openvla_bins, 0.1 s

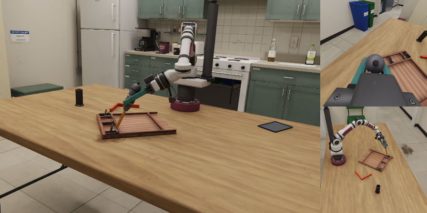R -125 -23 1019, -86 47 18, 7 -24 97, 35. Camera 406, 5 -96 -26

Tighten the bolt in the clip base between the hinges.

120 120 138 125 141 121 80
